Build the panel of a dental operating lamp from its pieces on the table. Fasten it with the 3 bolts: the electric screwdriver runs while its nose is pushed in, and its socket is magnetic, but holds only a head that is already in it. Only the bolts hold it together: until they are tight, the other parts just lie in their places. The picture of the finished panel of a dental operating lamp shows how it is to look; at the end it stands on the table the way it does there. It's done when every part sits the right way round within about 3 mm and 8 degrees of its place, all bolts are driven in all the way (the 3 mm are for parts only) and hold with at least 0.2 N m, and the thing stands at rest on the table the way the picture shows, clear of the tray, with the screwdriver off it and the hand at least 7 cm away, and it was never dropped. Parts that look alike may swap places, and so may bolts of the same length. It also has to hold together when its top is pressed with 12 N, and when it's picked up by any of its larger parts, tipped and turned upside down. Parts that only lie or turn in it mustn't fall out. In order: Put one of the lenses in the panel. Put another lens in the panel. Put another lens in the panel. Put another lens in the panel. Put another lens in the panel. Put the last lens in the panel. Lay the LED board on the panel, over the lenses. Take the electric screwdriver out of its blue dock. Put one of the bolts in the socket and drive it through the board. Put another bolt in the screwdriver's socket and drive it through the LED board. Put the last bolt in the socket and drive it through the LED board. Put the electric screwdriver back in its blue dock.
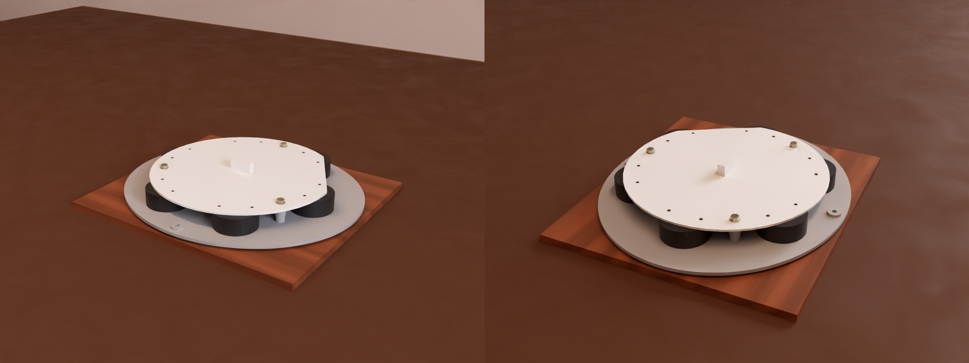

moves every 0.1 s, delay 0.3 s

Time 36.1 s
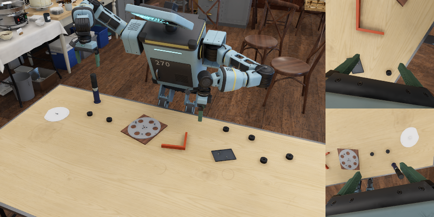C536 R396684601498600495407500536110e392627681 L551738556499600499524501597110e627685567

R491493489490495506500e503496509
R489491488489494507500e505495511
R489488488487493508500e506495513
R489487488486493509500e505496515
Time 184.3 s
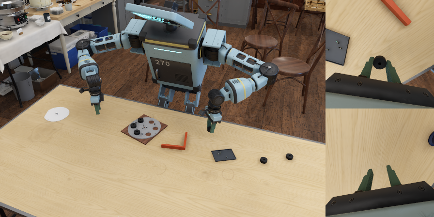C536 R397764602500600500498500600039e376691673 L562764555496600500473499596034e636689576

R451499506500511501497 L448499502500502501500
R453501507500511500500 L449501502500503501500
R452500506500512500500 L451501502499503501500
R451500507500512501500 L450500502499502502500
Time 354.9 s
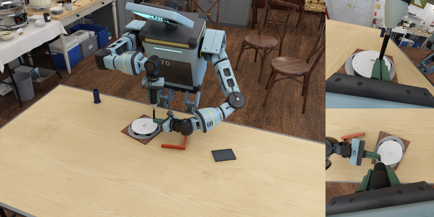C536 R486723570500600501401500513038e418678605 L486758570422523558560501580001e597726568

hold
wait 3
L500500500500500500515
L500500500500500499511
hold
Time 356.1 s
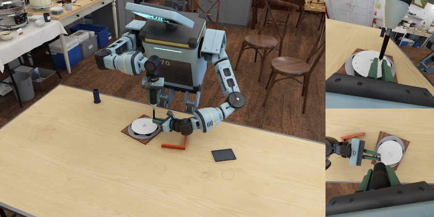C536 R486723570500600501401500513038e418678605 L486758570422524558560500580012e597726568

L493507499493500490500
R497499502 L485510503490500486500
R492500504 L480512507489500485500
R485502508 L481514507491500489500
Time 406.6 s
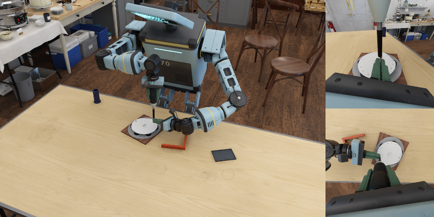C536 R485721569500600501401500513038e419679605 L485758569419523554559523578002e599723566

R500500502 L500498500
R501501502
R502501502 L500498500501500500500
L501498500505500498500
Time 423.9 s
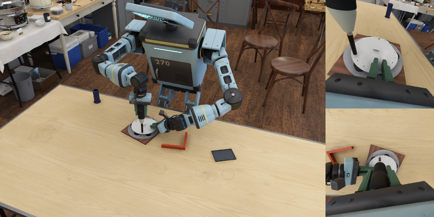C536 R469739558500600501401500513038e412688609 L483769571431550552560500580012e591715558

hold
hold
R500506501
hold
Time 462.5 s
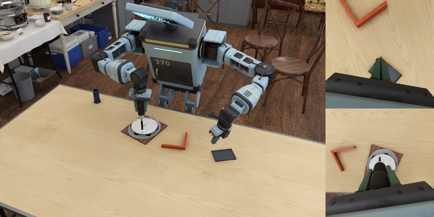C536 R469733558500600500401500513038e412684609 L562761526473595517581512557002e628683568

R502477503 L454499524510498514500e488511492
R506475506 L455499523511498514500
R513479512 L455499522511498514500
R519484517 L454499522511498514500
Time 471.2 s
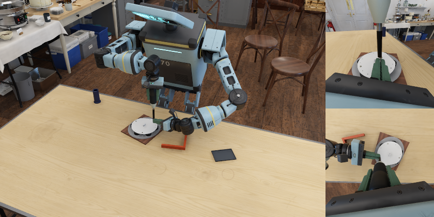C536 R485721569500600500401500513038e418676605 L485758569419524554559523578002e598718562

L501498500504500498500
R500500501 L501498501509500494500e497493495
L501498501512500492500
L501498501512500492500
L501499501508500495500
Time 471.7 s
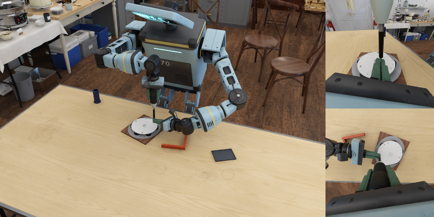C536 R486721570500600500401500513038e418676605 L486758570420524555559518578002e598717561

hold
R500500500 L500498500501500500500
hold
hold
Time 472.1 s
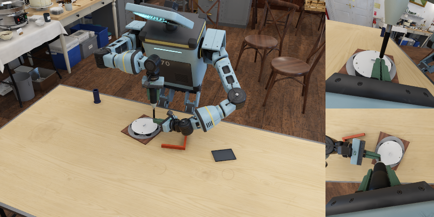C536 R486721570500600500401500513038e418676605 L486758570422524558560501580002e596715560

hold
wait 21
R500501501500508500500
R499500501500523500500
R499500500500532500500 L500499500
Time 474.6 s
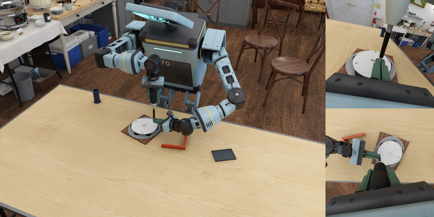C536 R486721570500600500401500513038e418676605 L486758570423524559560501580002e596715560

R499500500500535500500
R500500501500535500500
R500500501500535500500
R500500501501535500500
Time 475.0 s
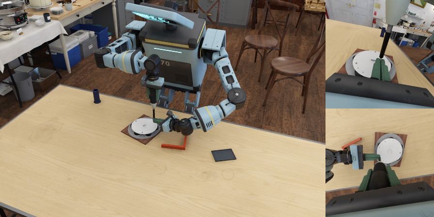C536 R485721570500600500409500541038e418676605 L486758570423524559560501580001e596715560

R500500501501536500500
R500501501500536500500
R500501501500536500500
R500499501501527499500
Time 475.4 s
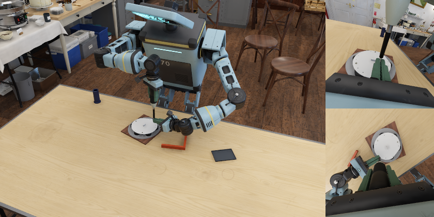C536 R485721570500600501449499586038e418676605 L486758570423524559560501580002e596715560

R500499501501512500500
R500499501500503500500
hold
R500499500
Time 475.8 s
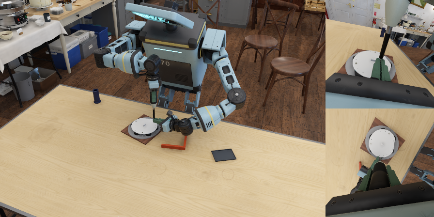C536 R485722570500600500491500600038e418676605 L486757570423524559561501580001e596715560

hold
hold
hold
hold
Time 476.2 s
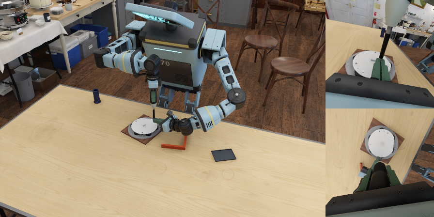C536 R485722570500600500492500600038e418676605 L486757570423524559560501580001e596715560

R500499501501500500500
hold
hold
hold
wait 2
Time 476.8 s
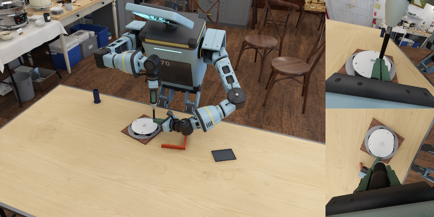C536 R485722570500600500492500600038e418676605 L486757570423524559560501580001e596715560

hold
hold
hold
hold
hold
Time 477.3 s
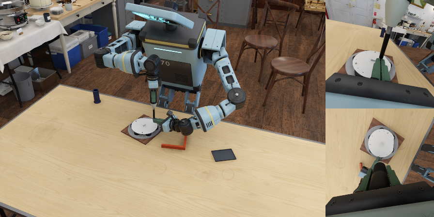C536 R485722570500600500492500600038e418676605 L486757570423524559560501580001e596715560

hold
hold
hold
hold
hold
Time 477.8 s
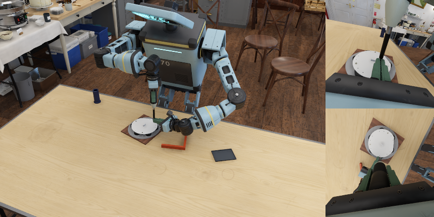C536 R485722570500600500492500600038e418676605 L486757570423524559560501580001e596715560

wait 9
L500501500500500500514
L500501500500500500511
hold
hold
hold
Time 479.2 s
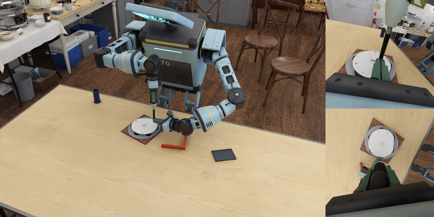C536 R485722570500600500492500600038e418676605 L486757570423524559560501580003e596716560

L504500498
L507502495
L501505495497500495500
L491509498492500489500
R500500502 L482511502489500486500
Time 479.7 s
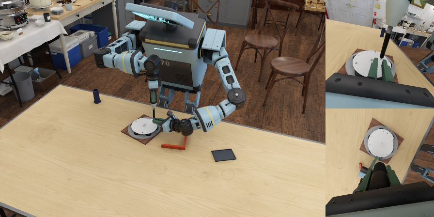C536 R485722570500600501492499600038e418676605 L486758570423524559561501580012e597716560

R500503506 L478513505489500484500
R500508512 L481513506492500489500
R499512518 L486513505e482496495
R500515519 L493511503
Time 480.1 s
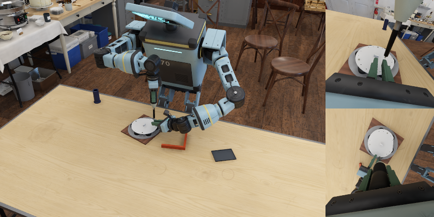C536 R486722571500600501492499600038e417677606 L482762569428543555561500580012e589708555

R501515516 L498505501
R501515512
R501515508
R500510504
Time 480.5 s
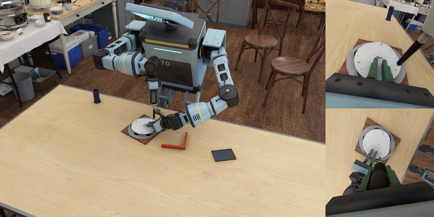C536 R485727577500600501492499600038e415679607 L477767571431550552561500580012e584707554

R500504501 L500500500
R500501500
hold
hold
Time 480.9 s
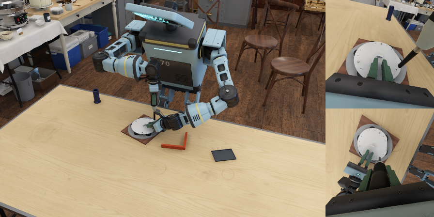C536 R486734581500600501492499600038e414683608 L477767571431550552561500580012e584707554

R500499501
hold
R500499500
hold
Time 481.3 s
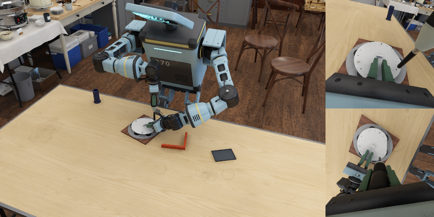C536 R486734581500600501492499600038e414684608 L477767571431550552560500580012e584707554

hold
hold
hold
hold
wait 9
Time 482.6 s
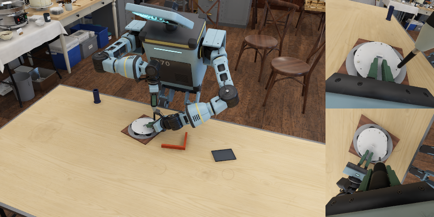C536 R486734581500600501492499600038e414684608 L477767571431550552561500580012e584707554

hold
hold
hold
hold
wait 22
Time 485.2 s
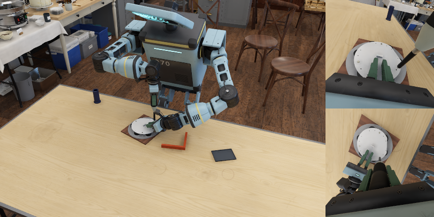C536 R486734581500600501492499600038e414684608 L477767571431550552561500580012e584707554

hold
hold
hold
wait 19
R500500500 L500500501
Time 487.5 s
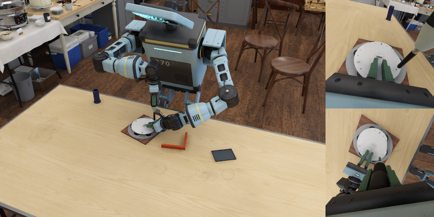C536 R486734581500600501492499600038e414684608 L477767571431550552561500580012e584707554

R501502500 L501501501
R501502499 L501501501
R501502499 L500501501
R500502500
L500502500
R500500500 L500502500
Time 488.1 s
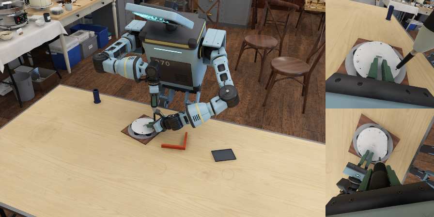C536 R486736581500600501492499600038e414684608 L477767571431550552560500580012e584708554

hold
R501499500 L500501500
R501499501 L500502499
hold
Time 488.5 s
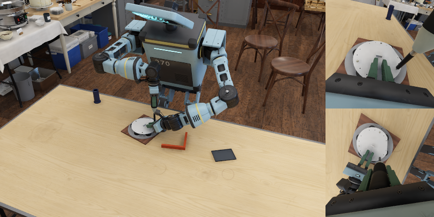C536 R486737581500600501492499600038e414685608 L477768572431550552561500580012e584708554

R499499501
R499499500 L500501501
hold
R501501500 L500502500
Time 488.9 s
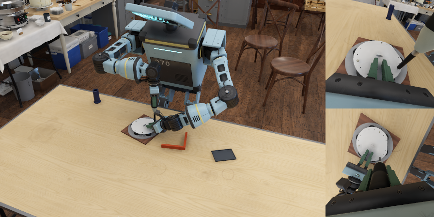C536 R486737581500600501492499600038e414685608 L477769571431550552561500580012e584708554

L500502500
R500501500 L500502500
hold
hold
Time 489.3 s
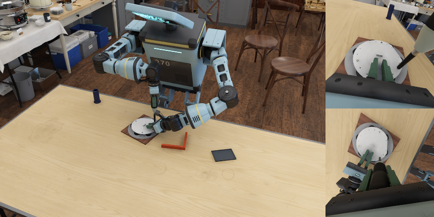C536 R486737581500600501492499600038e414685608 L477769571431550552560500580012e584709554

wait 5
R500499500
R500501500
R500504500
R500506500
R500507500
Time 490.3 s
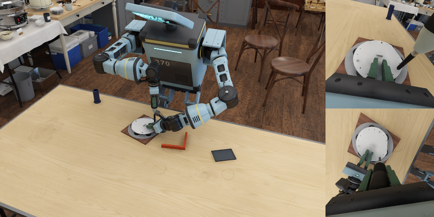C536 R486737581500600501492499600038e414685608 L477769571431549552560500580012e584709554

hold
hold
R500504500
R500505500
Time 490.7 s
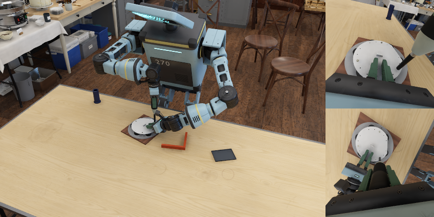C536 R486739581500600501492499600038e414686608 L477769571431550552560500580012e584709554

hold
hold
R500505500
hold
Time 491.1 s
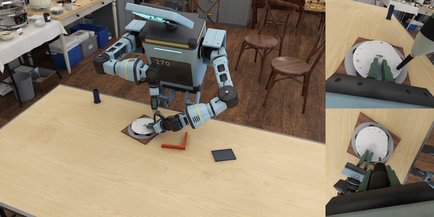C536 R486739581500600501492499600038e414686608 L477769571431550552560500580012e584709554

R500505500
hold
hold
R500505500
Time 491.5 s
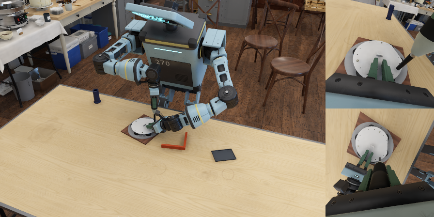C536 R486739581500600501492499600038e414686608 L477769571431550552560500580012e584709554

hold
hold
R500505500
hold
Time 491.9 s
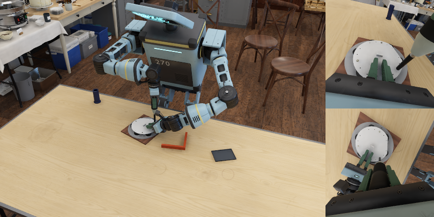C536 R486739581500600501492499600038e414686608 L477769571431549552560500580012e584709554

R500506500
hold
R500505500
hold
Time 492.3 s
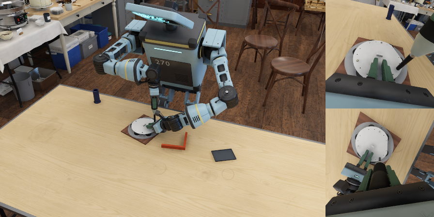C536 R486739581500600501492499600038e414686608 L477769571431550552560500580012e584709554

hold
R499505500
hold
R500505500
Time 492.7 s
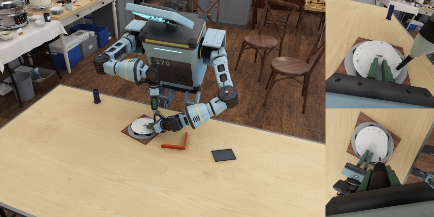C536 R486740581500600501492499600038e414687608 L477769571431550552560500580012e584709554

R500506500
hold
hold
R500505500
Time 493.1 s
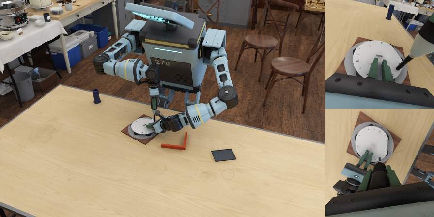C536 R486740581500600501492499600038e414687608 L477769571431550552560500580012e584709554

hold
hold
R500505500
hold
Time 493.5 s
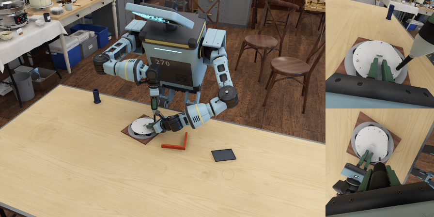C536 R486740581500600501492499600038e414687608 L477769571431550552560500580012e584709554

hold
R499506500
hold
hold
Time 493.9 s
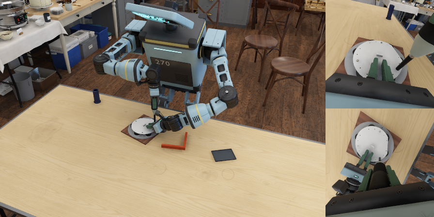C536 R486740581500600501491499600038e414687608 L477769571431550552560500580012e584709554

hold
hold
Re502528504
hold
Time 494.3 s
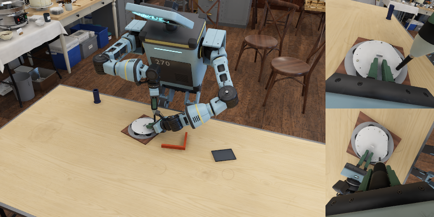C536 R486740581500600501492499600038e414687608 L477769571431550552560501580012e584709554

hold
hold
R500506500
hold
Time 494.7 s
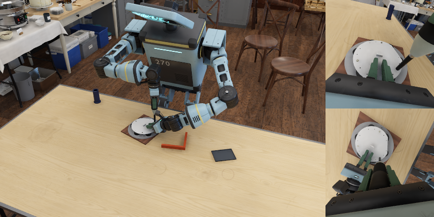C536 R486740581500600501492499600038e415693609 L477769571431550552560500580012e584709554

hold
hold
hold
hold
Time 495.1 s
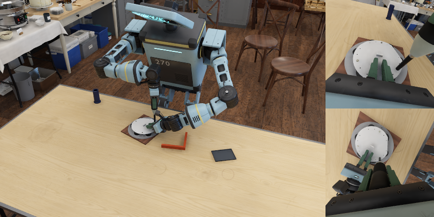C536 R486740581500600501492499600038e415693609 L477769571431550552560501580012e584709554

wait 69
R500504500
R500500500 L501503500
R500497500
R500495500
R500493500
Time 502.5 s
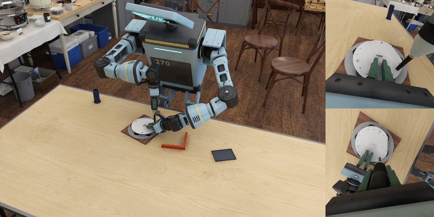C536 R486740581500600501492499600038e415693609 L477769571431550552560500580012e584709554

R500489500 L501503500499500499500
R500489500
R500490500
R499489501 L501500500
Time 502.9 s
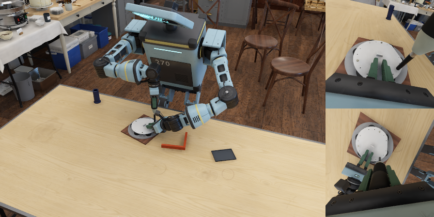C536 R486738581500600501492499600038e415692608 L477769571431549552560500580012e584709554

R498486501e498488500 L503495498
R492481504e491477503 L510487494
R484477510500501500500 L518481491
R474481517500502500500e473485516 L526480489
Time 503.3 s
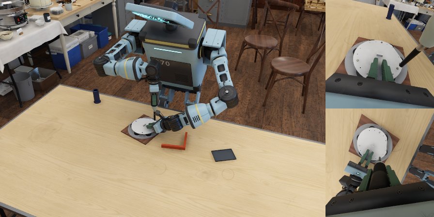C536 R486733581500600501492499600038e415690608 L477769571431550552560501580012e584709554

R464488523500503500500 L533481487
R460493525500503500500 L539482486
R460495526501503500500 L541481486
R460496527501503500500 L539482487
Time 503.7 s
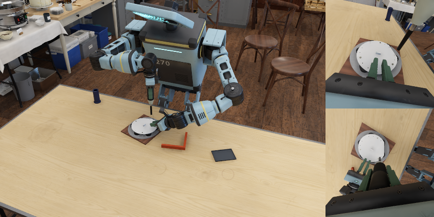C536 R479725585500600500493500600038e408681612 L484762567431550552560501580012e592703554

R460495526500503500500 L536484488e527485509
R461495526500503500500 L528487491
R461496527501503500500 L519491494
R461496527501503501500 L510496497
